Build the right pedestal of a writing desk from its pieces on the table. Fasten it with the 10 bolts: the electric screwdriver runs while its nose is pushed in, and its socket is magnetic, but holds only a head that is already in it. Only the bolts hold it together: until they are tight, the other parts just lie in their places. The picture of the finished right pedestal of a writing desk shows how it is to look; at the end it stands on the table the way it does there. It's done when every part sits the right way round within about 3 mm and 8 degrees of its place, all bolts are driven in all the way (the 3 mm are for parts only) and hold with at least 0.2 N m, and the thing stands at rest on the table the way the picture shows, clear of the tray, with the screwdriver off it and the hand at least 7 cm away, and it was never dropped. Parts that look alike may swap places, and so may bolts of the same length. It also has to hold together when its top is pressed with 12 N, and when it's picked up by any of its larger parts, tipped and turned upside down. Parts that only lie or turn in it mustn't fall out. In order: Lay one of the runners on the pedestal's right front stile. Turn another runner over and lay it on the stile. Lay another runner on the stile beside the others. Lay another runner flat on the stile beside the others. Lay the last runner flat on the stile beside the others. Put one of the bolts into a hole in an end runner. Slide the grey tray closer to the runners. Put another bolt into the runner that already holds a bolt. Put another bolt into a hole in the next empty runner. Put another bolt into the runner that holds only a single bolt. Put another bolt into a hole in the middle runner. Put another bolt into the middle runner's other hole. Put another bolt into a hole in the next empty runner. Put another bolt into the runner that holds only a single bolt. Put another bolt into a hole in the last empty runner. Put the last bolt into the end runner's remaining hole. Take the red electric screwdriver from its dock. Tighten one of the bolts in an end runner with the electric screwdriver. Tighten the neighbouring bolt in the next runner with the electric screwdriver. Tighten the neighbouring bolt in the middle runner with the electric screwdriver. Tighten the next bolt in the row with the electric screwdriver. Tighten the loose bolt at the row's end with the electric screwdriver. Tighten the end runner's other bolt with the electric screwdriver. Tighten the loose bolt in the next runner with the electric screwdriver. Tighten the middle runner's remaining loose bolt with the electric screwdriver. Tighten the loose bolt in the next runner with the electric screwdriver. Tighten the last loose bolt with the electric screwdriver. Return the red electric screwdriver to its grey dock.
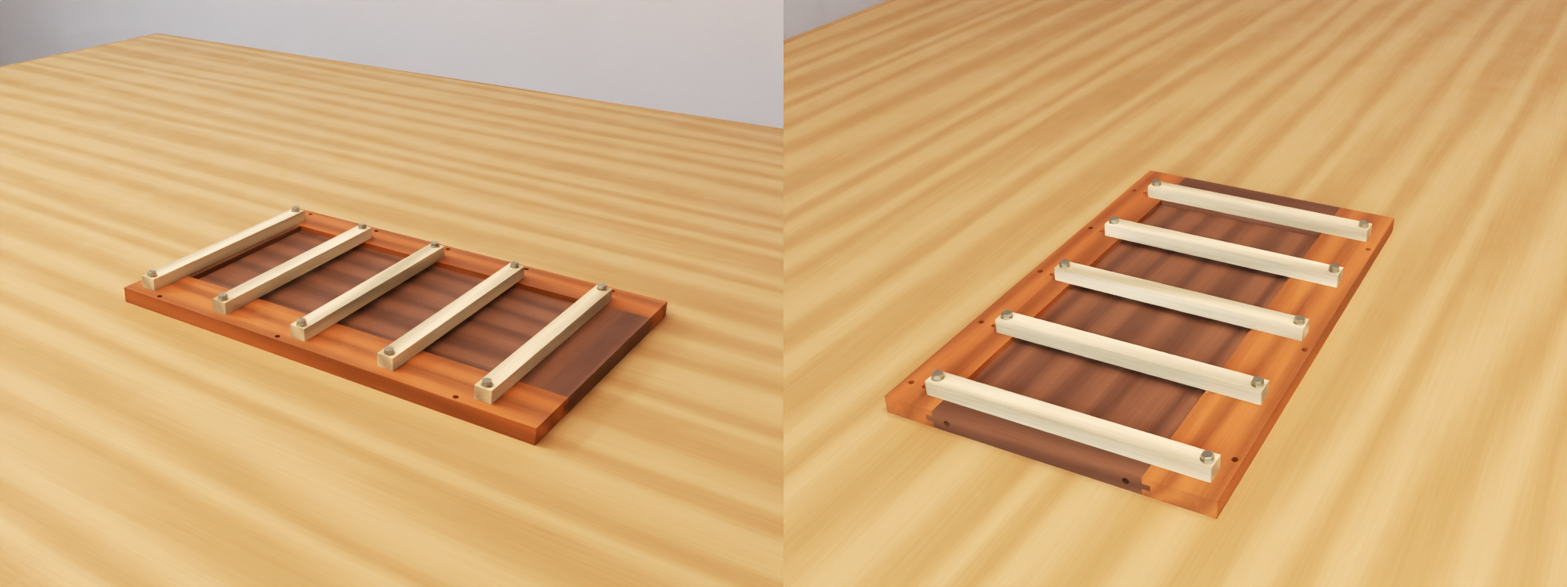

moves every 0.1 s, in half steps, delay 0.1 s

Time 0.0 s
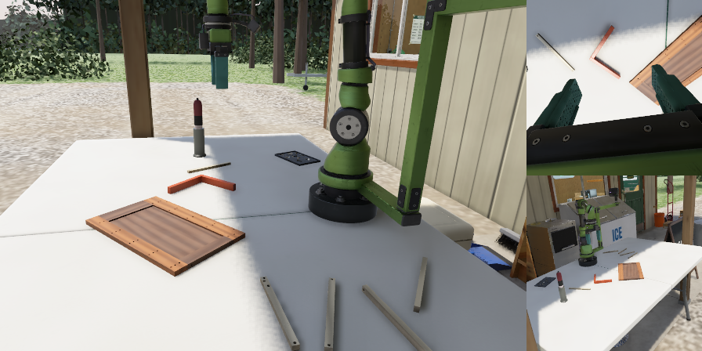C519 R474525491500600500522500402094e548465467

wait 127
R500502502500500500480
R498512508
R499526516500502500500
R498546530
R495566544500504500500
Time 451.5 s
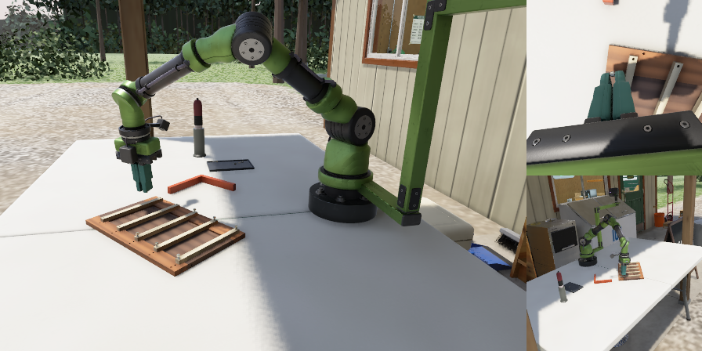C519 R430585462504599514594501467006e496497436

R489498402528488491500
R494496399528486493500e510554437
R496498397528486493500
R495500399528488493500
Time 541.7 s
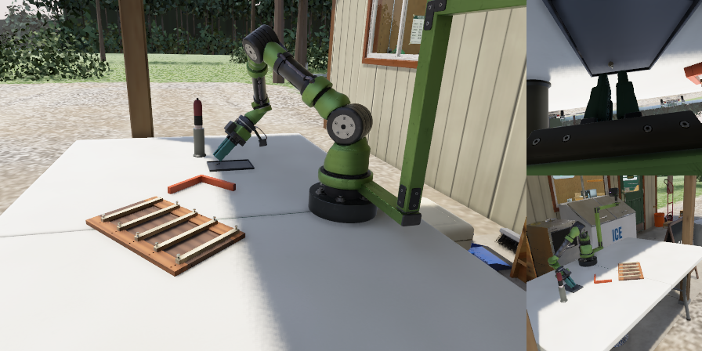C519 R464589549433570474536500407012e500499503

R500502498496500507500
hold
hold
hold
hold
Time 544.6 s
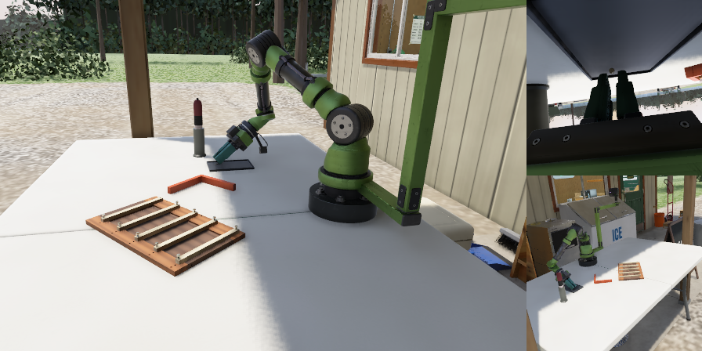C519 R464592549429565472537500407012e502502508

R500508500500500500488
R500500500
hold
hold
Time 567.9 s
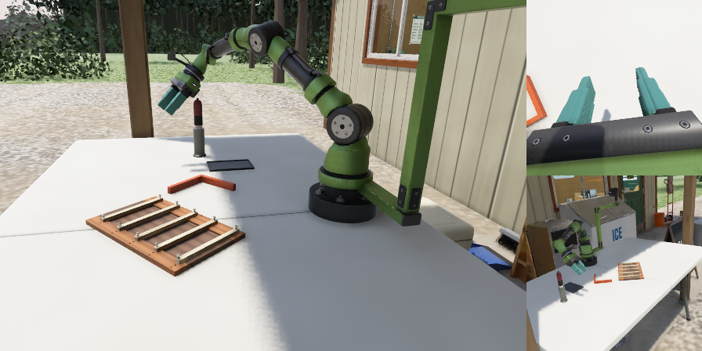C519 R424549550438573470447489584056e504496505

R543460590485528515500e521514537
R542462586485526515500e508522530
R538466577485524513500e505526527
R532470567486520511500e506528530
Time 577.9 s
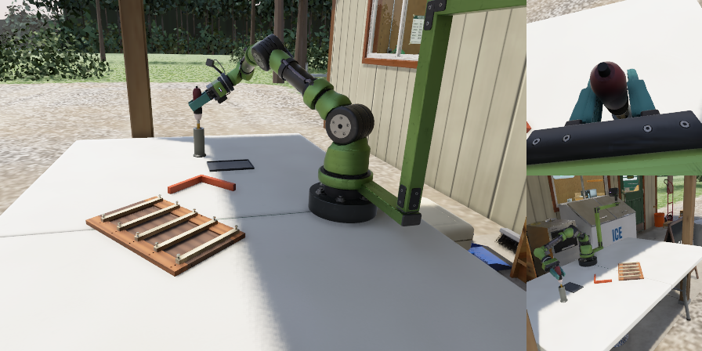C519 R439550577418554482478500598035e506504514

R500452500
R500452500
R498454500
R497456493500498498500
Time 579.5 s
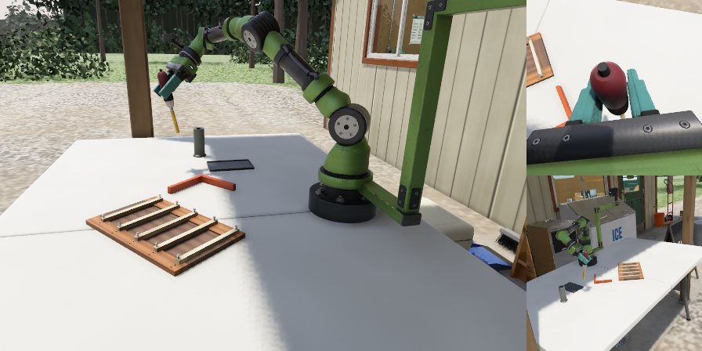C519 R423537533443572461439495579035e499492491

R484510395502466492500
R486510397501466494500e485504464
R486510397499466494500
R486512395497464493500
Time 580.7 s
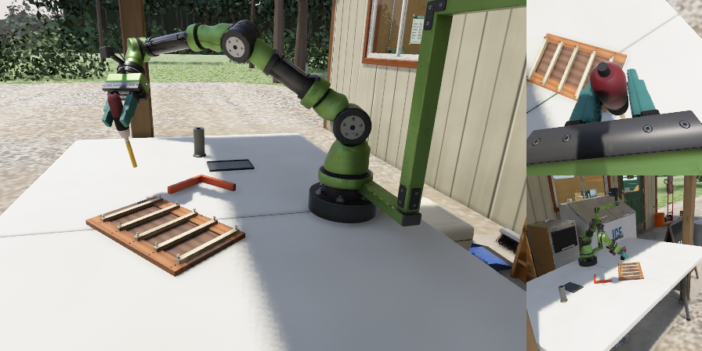C519 R415546465493570429401506515035e489498473

R506510397483468503500
R506510399481470502500
R505512405483474505500
R503514425485480505500
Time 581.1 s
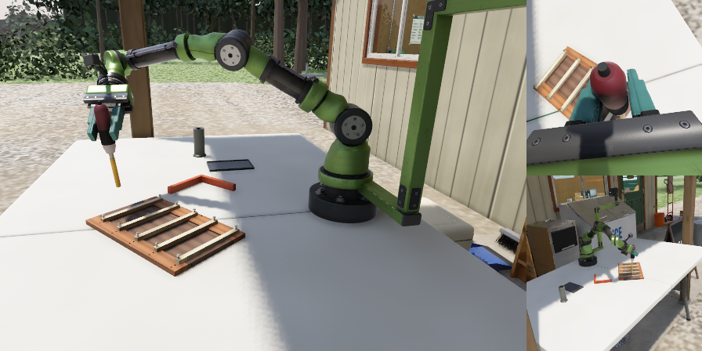C519 R416548443510561422401504491035e485504468

R501516445487484502500
R500514469494492501500
R499510485498496502500
R498506498
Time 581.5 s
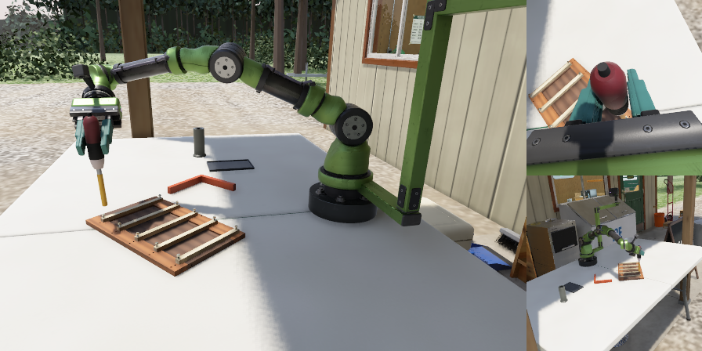C519 R416552430518555418402501479035e482509465

hold
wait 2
R500498500
hold
hold
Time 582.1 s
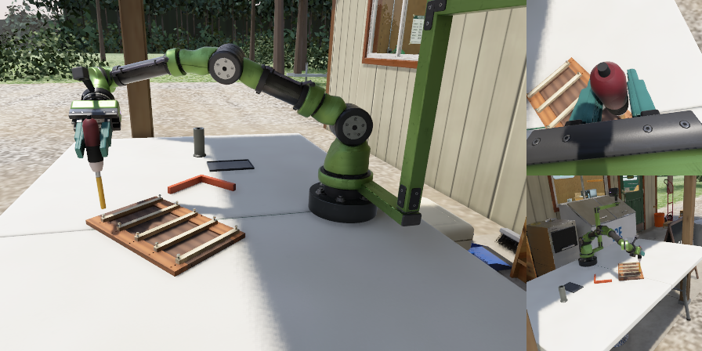C519 R416553430518555418402500478035e482510465

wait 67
R500502500
R498506502
R498510502
R497510504
R497508504
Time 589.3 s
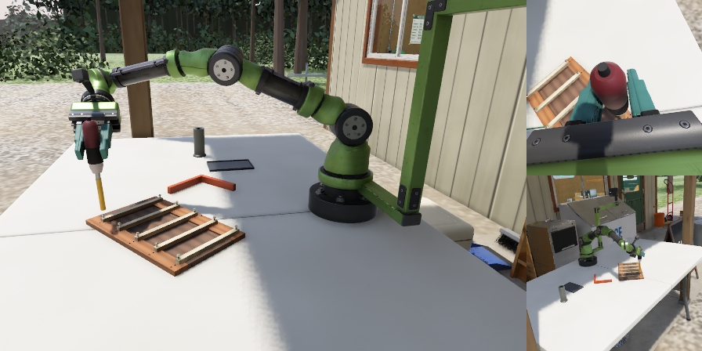C519 R416554430518555418402500478035e482511466

R498508502
R498508500
R500508500
R500506500
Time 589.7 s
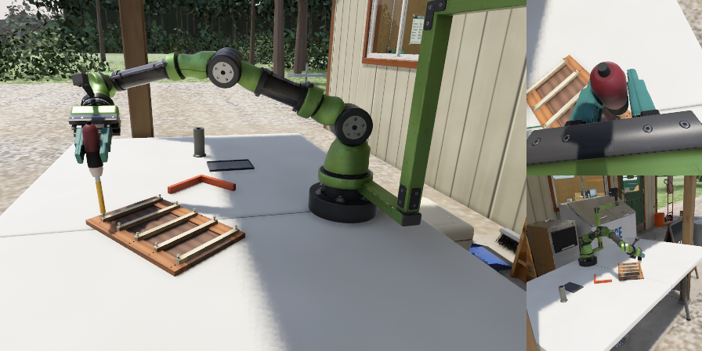C519 R416556430518554418402500478035e481512466

R500504500
R500506500
hold
R500508502500500500500
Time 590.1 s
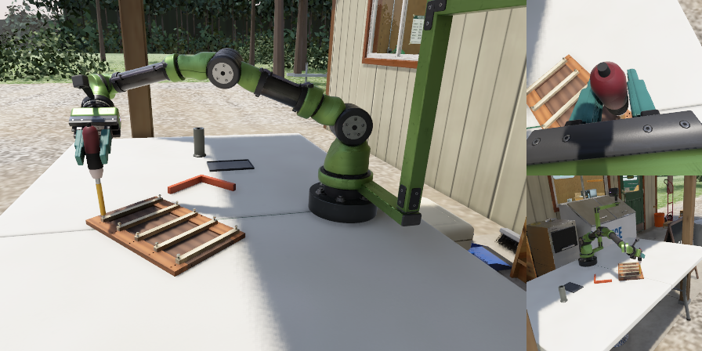C519 R416557430519554418402500478035e481513466

hold
R500508500
R500508500
hold
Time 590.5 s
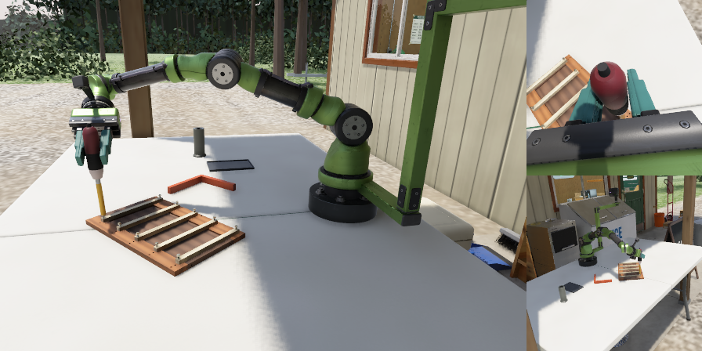C519 R416557430519554418402500478035e481513466

hold
R500508500
hold
hold
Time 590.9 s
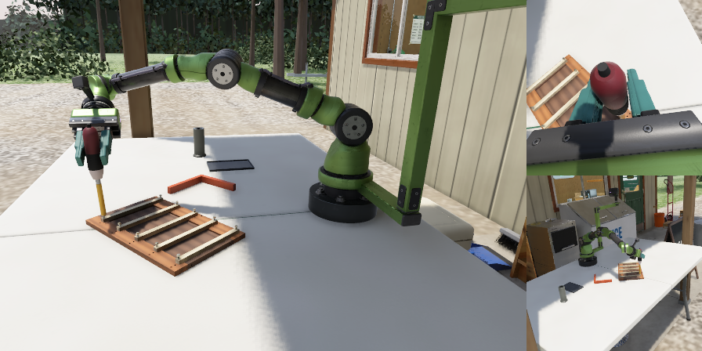C519 R416557430519554418402501478035e481513466

R500508500
hold
hold
hold
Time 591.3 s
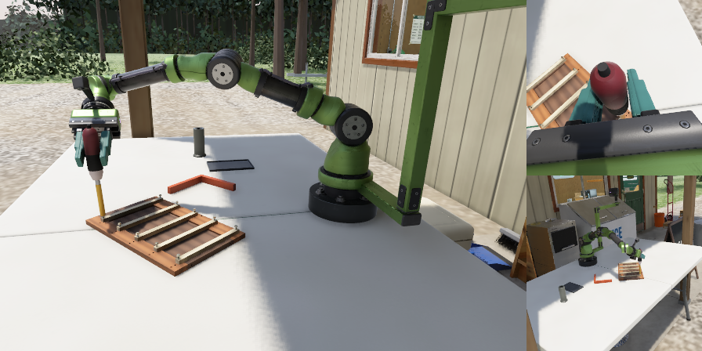C519 R415557430518555418402500478035e481513466

hold
hold
hold
hold
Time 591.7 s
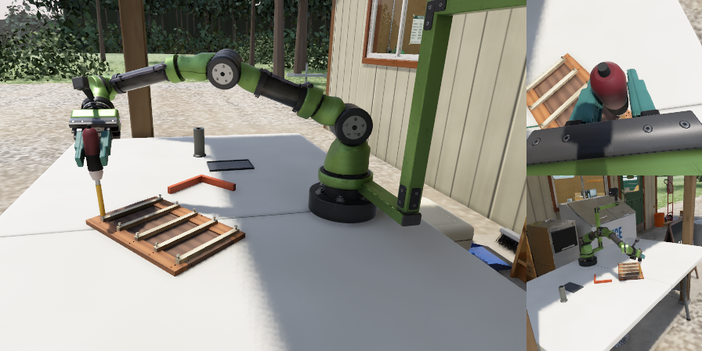C519 R415558430518555418402500478035e481513466

R502508500
hold
hold
hold
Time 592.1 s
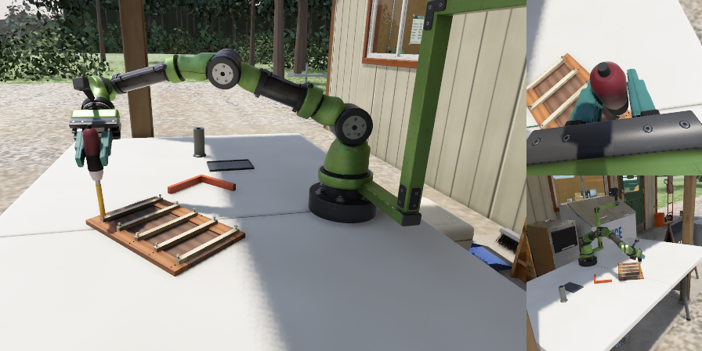C519 R415558430518554418402500478035e481513466

hold
R500508500
hold
hold
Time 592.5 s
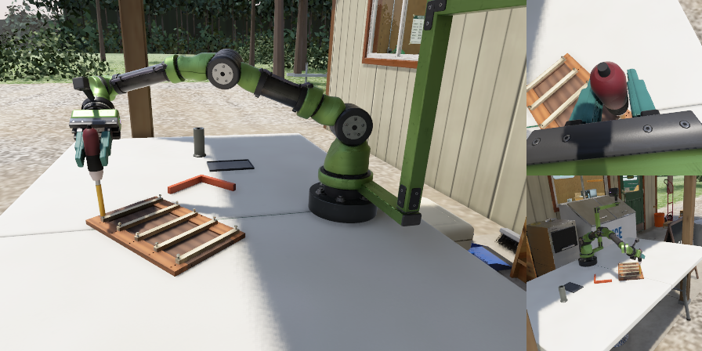C519 R415558430518554418402500478035e481513466

hold
R502508500
hold
hold
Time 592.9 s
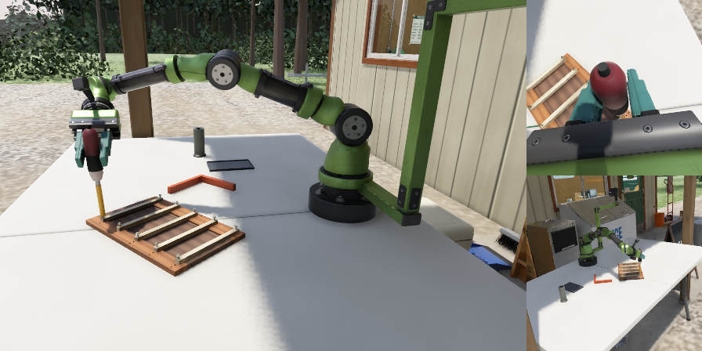C519 R415558430518554418402500478035e481513466

hold
R500508500
hold
hold
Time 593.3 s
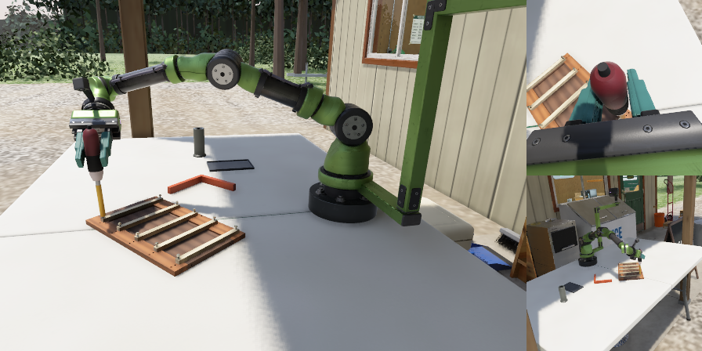C519 R415558430518554418402500478035e481513466

R502508500
hold
hold
hold
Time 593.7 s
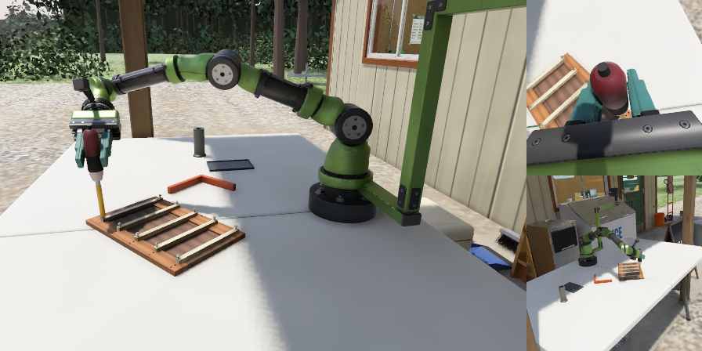C519 R415558430518554418402500478035e481513466

R500508500
hold
hold
R502508500
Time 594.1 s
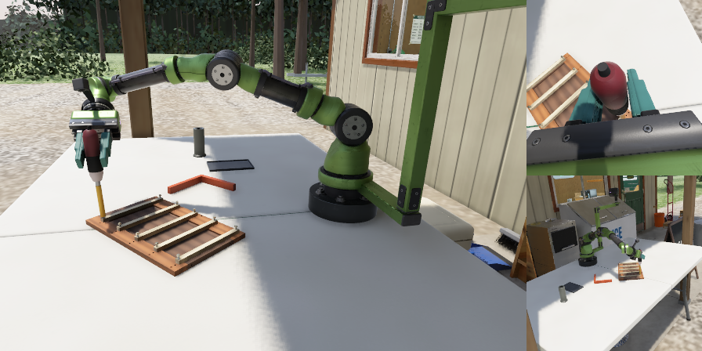C519 R415558430518554418402500478035e481513466

hold
hold
R500508500
hold
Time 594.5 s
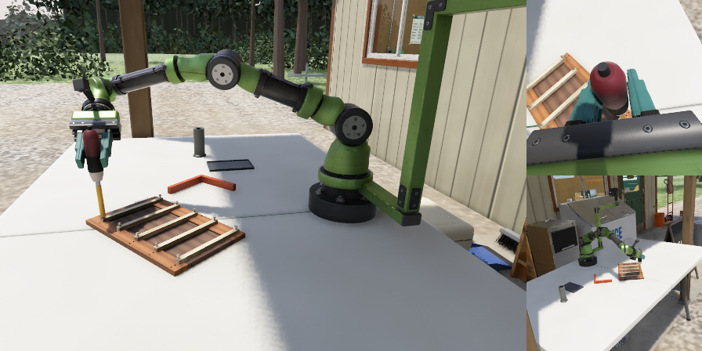C519 R415558430518554418402500478035e481513466

hold
R502508500
hold
hold
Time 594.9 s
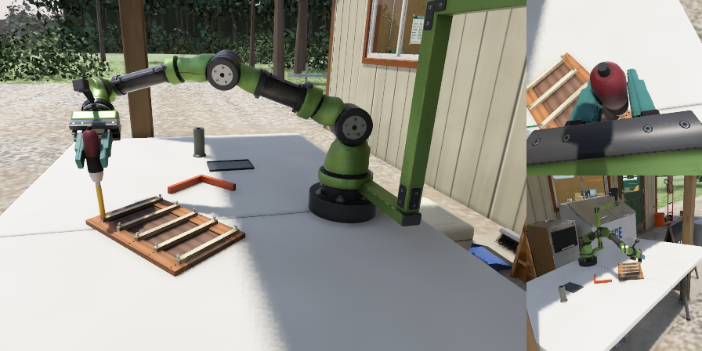C519 R415558430518554418402500478035e481513466

R500508500
hold
R502510500
hold
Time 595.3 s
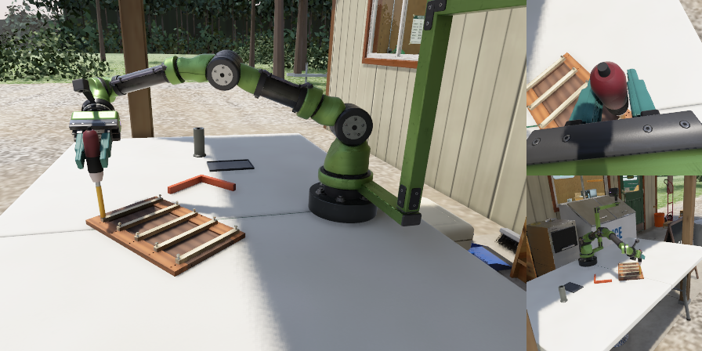C519 R415559430518554418402500478035e481514466

hold
hold
hold
hold
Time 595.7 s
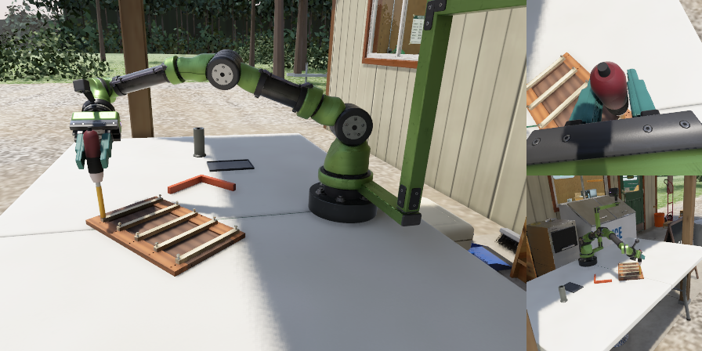C519 R415559430518554418402500478035e481513466

hold
R500508500
hold
hold
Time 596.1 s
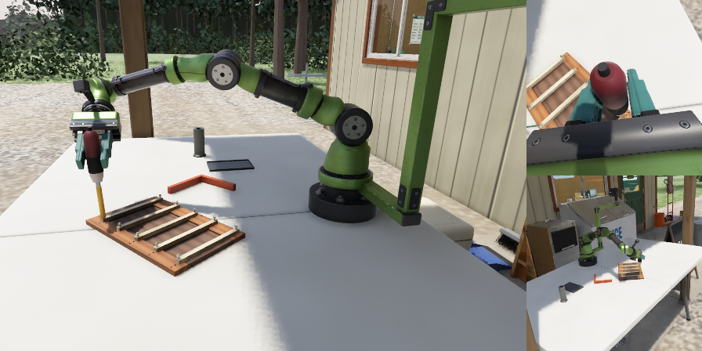C519 R415559430518554418402500478035e481513466

hold
hold
hold
hold
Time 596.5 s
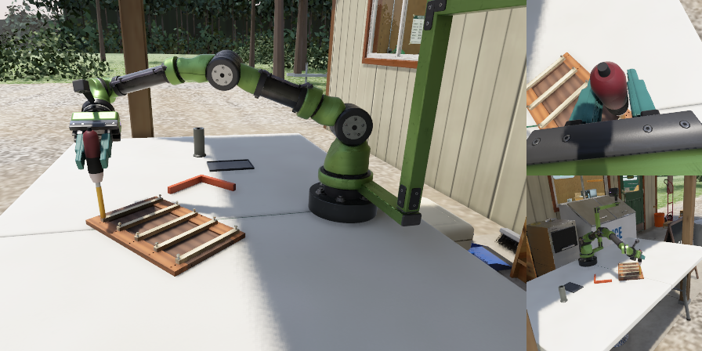C519 R415559430518554418402500478035e481514466

hold
hold
R500508500
hold
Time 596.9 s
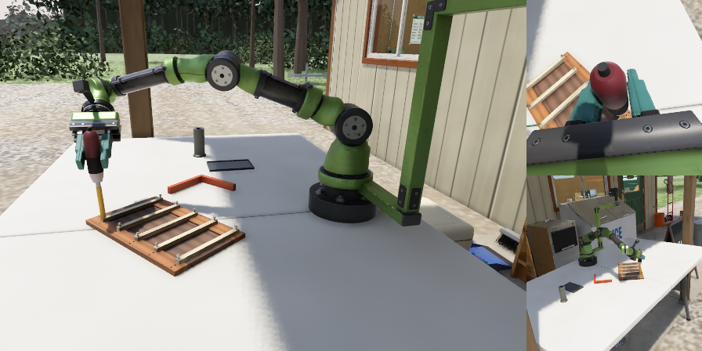C519 R415559430519554418403500478035e481514466

hold
hold
hold
hold
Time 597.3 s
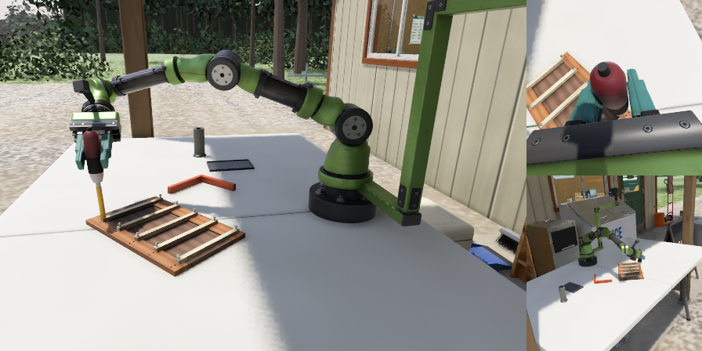C519 R415559430518554418402500478035e481513466

Re504496550
hold
hold
hold
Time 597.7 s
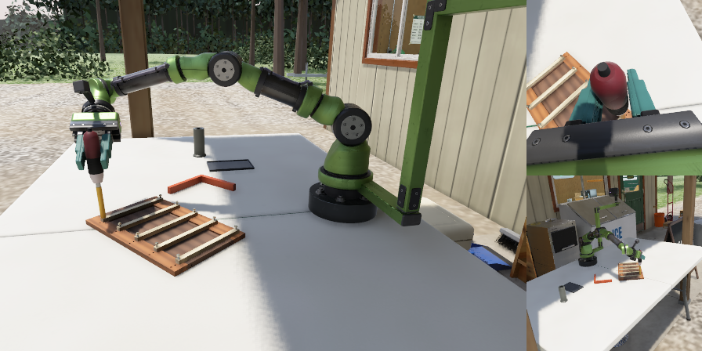C519 R415559430518554418402500478035e481513471

hold
hold
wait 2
R500504500
R500500500
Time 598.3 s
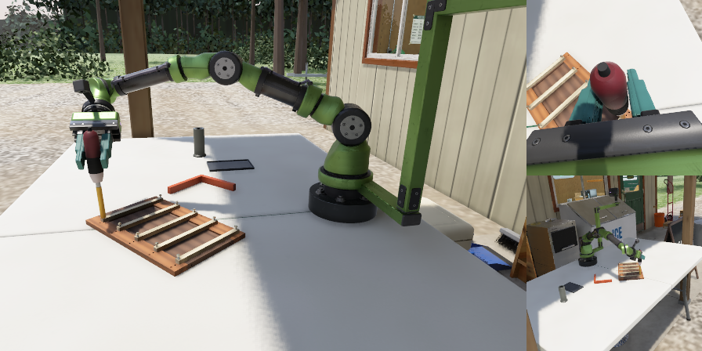C519 R415559430518554418402500478035e481513472

hold
hold
R502508498
R502512498
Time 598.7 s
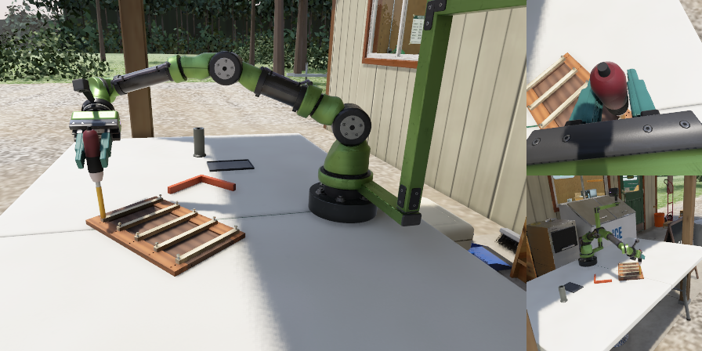C519 R415558430519554418402500478035e481513472

hold
R500510500
hold
hold
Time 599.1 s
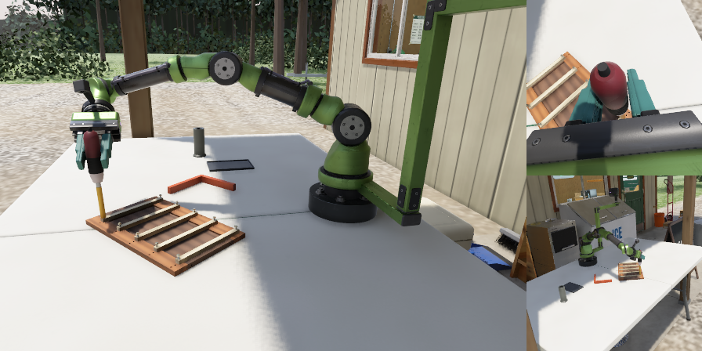C519 R416559430519554418403500477035e481513472

hold
hold
hold
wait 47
R502504498
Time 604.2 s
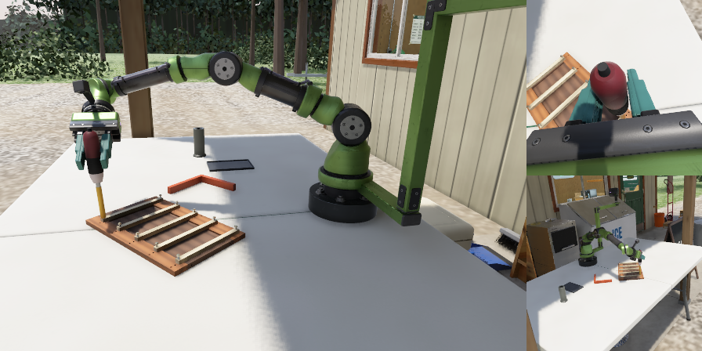C519 R415559430518554418402500478035e481513472

R506498499501500504500
R513498496504500511500
R522500492507500518500
R529502489509500524500
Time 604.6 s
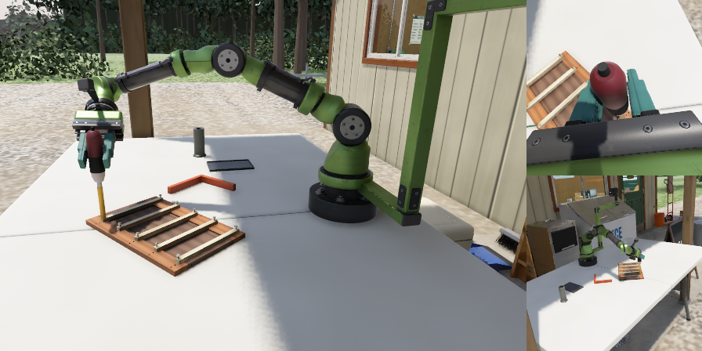C519 R417559430515556419403495478035e483509472

R531504490509500526500
R533506490509500526500
R532508492509498524500
R530510492509498524500
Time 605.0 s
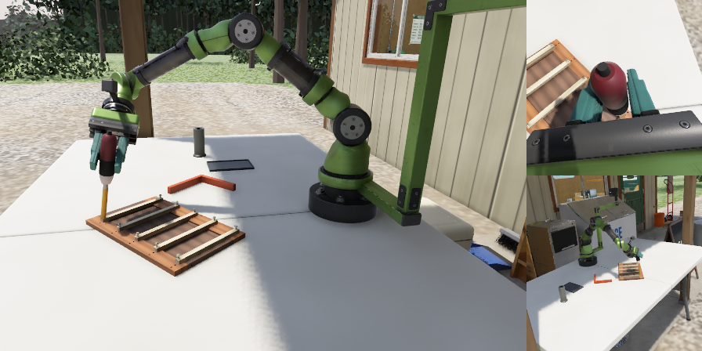C519 R424560428502563423405476478035e492493470

R528510491510500522500
R522506492509500518500
R515498497
R507492497
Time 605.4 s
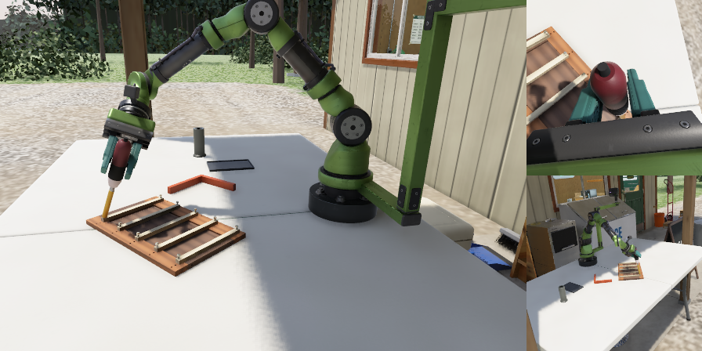C519 R429562426493568427410464476035e500485468

R503490496498498498500
R500482490495490483500
R500472482493482462500
R501466476491478451500
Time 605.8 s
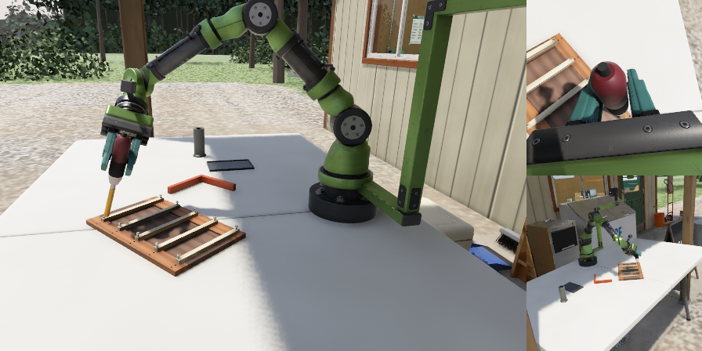C519 R430559424502566425408472472035e500485468

R501468474488478449500
R500476480490482459500
R500486488493490476500
hold
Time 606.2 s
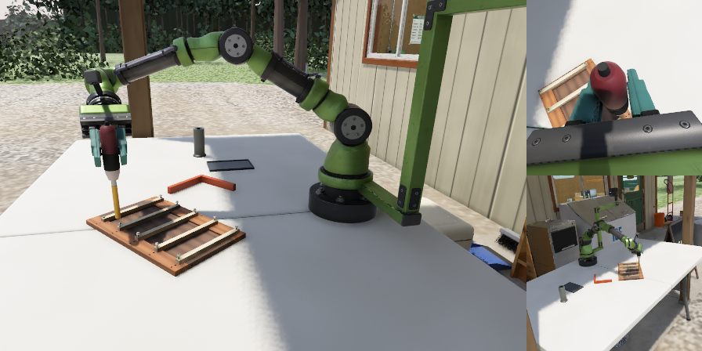C519 R430553420534556424409499459035e487501467

R500498498498500498500
hold
hold
hold
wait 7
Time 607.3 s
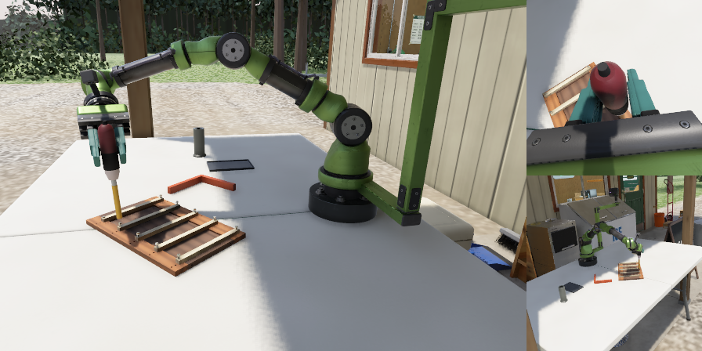C519 R430553419535554424409501459035e485504467

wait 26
R498502502
R497506504
R497508505
R497508505
R497508504
